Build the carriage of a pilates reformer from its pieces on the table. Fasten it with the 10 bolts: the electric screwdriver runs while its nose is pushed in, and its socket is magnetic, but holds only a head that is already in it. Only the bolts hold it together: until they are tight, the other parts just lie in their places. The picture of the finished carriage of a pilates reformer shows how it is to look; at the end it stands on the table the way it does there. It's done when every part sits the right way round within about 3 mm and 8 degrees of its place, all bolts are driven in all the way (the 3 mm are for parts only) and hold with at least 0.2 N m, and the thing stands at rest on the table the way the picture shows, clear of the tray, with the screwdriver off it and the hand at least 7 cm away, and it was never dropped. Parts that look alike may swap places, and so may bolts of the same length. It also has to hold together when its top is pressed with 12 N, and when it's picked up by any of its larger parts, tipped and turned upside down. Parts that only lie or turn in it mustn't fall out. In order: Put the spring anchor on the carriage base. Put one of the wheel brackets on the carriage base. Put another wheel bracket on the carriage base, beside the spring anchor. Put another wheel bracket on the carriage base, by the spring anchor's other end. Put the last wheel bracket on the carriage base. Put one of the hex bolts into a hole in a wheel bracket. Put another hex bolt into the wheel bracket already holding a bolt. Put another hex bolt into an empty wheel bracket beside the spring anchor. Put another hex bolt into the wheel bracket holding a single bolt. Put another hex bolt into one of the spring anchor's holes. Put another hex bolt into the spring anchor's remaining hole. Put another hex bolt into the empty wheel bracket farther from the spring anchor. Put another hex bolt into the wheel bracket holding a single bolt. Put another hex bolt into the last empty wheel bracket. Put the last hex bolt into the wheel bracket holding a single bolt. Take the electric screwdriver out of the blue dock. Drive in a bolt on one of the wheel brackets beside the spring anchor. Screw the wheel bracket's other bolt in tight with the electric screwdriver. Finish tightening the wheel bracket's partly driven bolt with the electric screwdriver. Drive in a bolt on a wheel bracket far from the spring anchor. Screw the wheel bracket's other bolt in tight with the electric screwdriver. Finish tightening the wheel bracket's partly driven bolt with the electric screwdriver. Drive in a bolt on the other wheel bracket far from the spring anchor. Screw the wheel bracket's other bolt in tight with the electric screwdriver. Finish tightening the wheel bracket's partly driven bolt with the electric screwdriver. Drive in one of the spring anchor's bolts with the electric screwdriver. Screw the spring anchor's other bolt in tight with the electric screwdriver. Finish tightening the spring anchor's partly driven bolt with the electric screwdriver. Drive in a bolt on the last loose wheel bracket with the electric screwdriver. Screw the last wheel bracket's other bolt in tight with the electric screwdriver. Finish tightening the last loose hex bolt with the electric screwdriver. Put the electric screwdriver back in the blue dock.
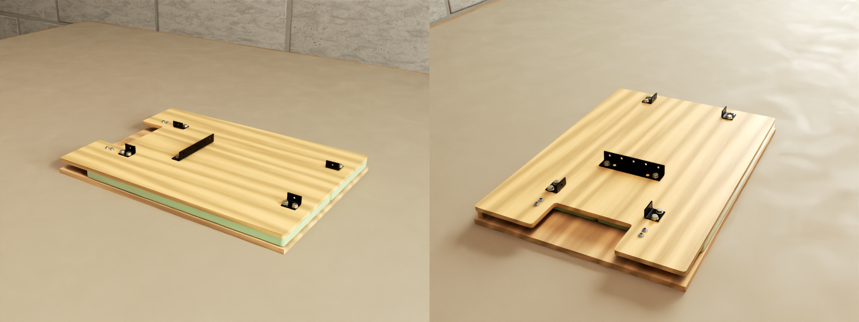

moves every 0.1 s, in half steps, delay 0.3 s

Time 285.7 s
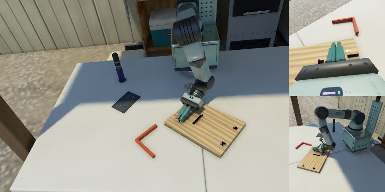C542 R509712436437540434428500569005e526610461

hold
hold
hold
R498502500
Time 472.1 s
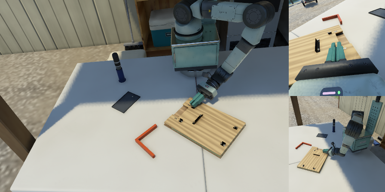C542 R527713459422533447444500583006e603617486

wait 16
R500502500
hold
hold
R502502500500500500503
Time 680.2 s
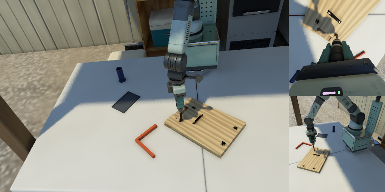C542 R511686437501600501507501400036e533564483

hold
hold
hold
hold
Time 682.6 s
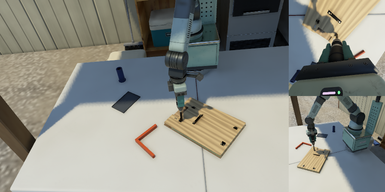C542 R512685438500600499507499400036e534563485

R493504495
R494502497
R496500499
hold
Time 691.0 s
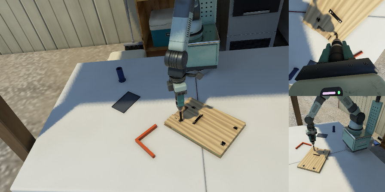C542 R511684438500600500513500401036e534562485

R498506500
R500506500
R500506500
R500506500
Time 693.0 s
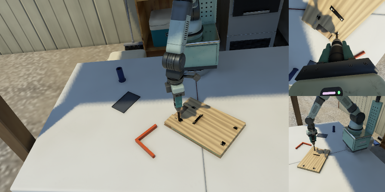C542 R509687439500600500513500401036e532564484

hold
hold
hold
hold
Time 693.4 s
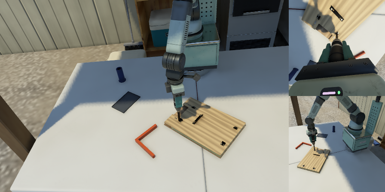C542 R509687439500600501513500401036e532564484

hold
hold
hold
hold
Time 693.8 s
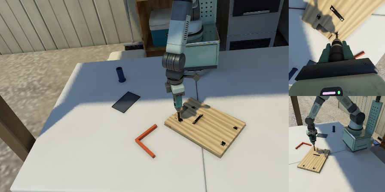C542 R509687439500600500514500401036e532564484

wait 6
R500504500
R500496500498494500500
R500486500498488500500
R500488500500490500500
hold
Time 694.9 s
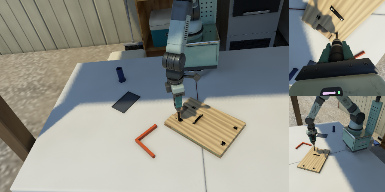C542 R509687439500600500514500401036e532564484

R500496500
hold
hold
hold
hold
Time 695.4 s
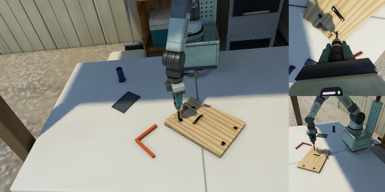C542 R509685439500600500519500402036e532563485

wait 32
R500496500
R500490500
R500480500
R500466502
R497452506
R485434518
R472422536
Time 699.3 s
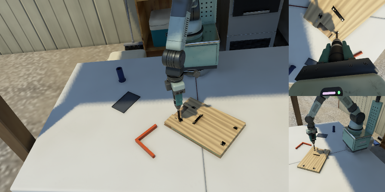C542 R509682439500600500519500402036e532560487

R457432554
R449450567500502500500
R440460576
R439466578500502500500
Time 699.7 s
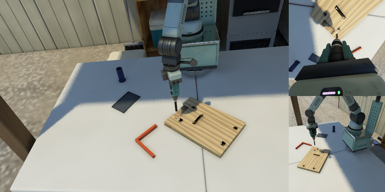C542 R506670444500600500519500402036e532554496

R440476576500504500500
R438484573
R436492573500502500500
R436498575500502500500
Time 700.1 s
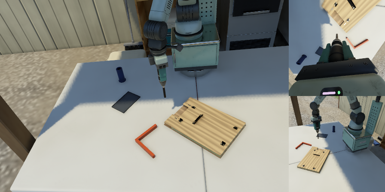C542 R494660460500600500518500402036e528546509

R439500578502504500500
R439500580
R441500580500502500500
R441500580500504500500
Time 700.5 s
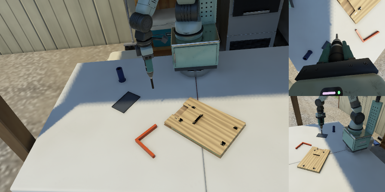C542 R478659479500600499515499401036e521543518

R439498582
R436496583502502500500
R439496582502502500500
R441498578500504500500
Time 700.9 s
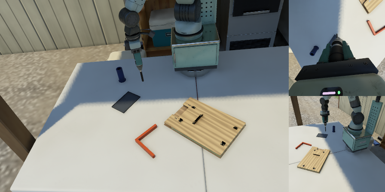C542 R466659494500600499513499401036e517543522

R439500580
R436502583500502500500
R437502581
R437502581502504502500
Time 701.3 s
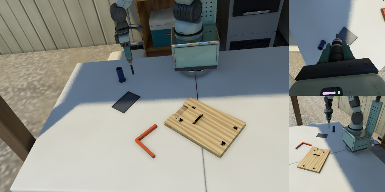C542 R453659512501600500511500401036e510543525

R439504578
R442508574500502500500
R459514552
R478518527
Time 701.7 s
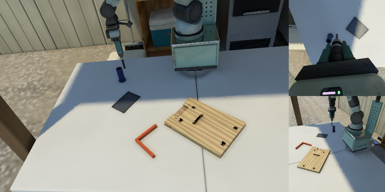C542 R439660530500600500509500400036e500547529

R491516509
R495516503
R498530500
R498548500
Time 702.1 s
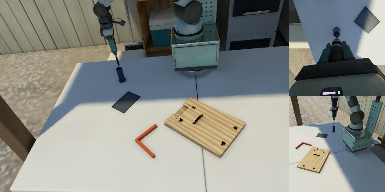C542 R429663542500600500508500400036e490552531

R500558502
R500558500
R500552500
R498540498
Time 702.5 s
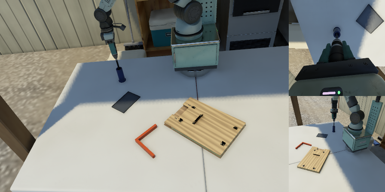C542 R429670542500600500508500400036e486554531

R498522498
hold
hold
hold
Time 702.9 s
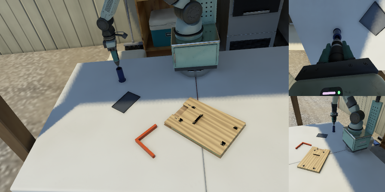C542 R429682542500600500508500400036e479560530

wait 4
R502502500
R504506501
R502508500
R500508500
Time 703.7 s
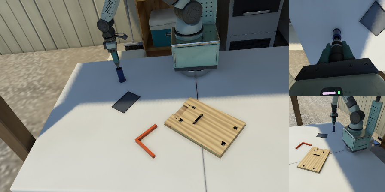C542 R429683542500600500508500400036e478561530

R500510500
R500510500
R498510500
R498508500
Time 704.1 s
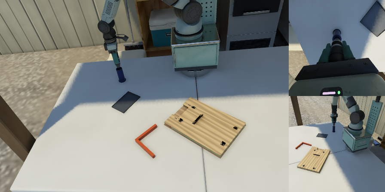C542 R429685542500600500508500400036e477561530

R500508502
R500508502
R500508500
R500506500
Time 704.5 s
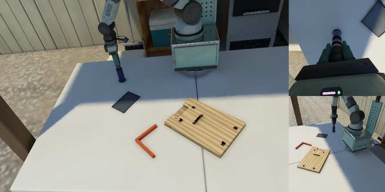C542 R429688542500600500508500400036e475563530

R500504500
R500502500
R500502500
hold
